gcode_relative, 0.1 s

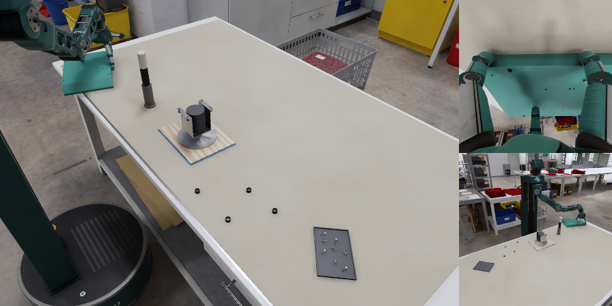R 426 484 44, -17 7 -98, -78 -62 10, 148, tips 0 -84 152, 74 43 152, -73 42 152. Base. Camera -44 -1052 813, 46 58 -67, 78 -62 1

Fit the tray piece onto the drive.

G91 G1 X-5.0 Y2.2 Z0.2 A0.0 B-0.1 C0.4 S147.8
